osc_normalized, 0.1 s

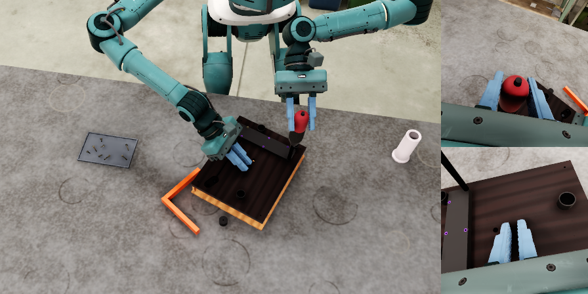R 570 -115 826, 41 58 -70, 82 -57 1, 11. L 593 1 1013, 84 -5 -54, -7 -100 -3, 34. Base. Camera 1154 -239 1830, -54 6 -84, 10 100 0

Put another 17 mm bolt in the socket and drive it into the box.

[0.000, 0.000, 0.000, 0.000, 0.000, 0.000, 0.79, 0.000, 0.000, 0.000, 0.000, 0.000, 0.000, 0.82, 0.000, 0.000, 0.000]
